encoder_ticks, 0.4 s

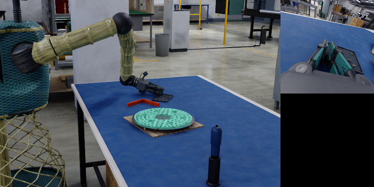R joints 113 9 35 104 -137 -89 -35, 854 -133 32, 79 -56 -27, -58 -82 0, 9. Torso joints 511. Base. Camera -30 -2162 646, 33 90 -27, 94 -35 0
3329,2152,2443,3234,490,1033,1652,9,511,0,0,2048

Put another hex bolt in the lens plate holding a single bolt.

3329,2151,2444,3234,491,1033,1651,1,511,0,0,2048
